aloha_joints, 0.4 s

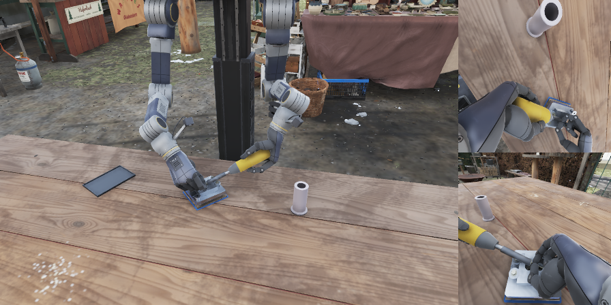R joints 3 19 -26 71 47 -57 -10, 477 54 36, -27 47 -84, 87 50 0, 0, tips 18 40 106, 19 55 108, 7 45 63, -10 43 56, -22 42 51. L joints 8 -10 13 110 36 -85 91, 404 175 95, 45 -84 -31, -8 -38 92, 27, tips 17 -25 124, 24 -68 125, 6 -67 125, -11 -43 56, -22 -42 51. Torso joints 620. Base. Camera 1216 360 662, -81 -24 -54, -26 96 -4
[0.140, -0.166, 0.228, 1.912, 0.630, -1.490, 1.582, 0.29, 0.017, -0.025, 0.124, 0.024, -0.068, 0.125, 0.006, -0.067, 0.125, -0.011, -0.043, 0.056, -0.022, -0.042, 0.051, 0.059, 0.333, -0.458, 1.242, 0.816, -0.992, -0.172, 0.00, 0.018, 0.040, 0.106, 0.019, 0.055, 0.108, 0.007, 0.045, 0.063, -0.010, 0.043, 0.056, -0.022, 0.042, 0.051, 0.620, 0.000, 0.000, 0.000]

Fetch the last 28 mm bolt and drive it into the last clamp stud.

[0.145, -0.165, 0.235, 1.916, 0.634, -1.501, 1.575, 0.13, 0.019, -0.054, 0.114, 0.021, -0.051, 0.120, 0.005, -0.053, 0.119, -0.011, -0.043, 0.056, -0.021, -0.041, 0.051, 0.060, 0.333, -0.457, 1.241, 0.817, -0.991, -0.174, 0.01, 0.018, 0.036, 0.106, 0.019, 0.059, 0.108, 0.007, 0.045, 0.063, -0.010, 0.043, 0.056, -0.022, 0.042, 0.051, 0.620, 0.000, 0.000, 0.000]
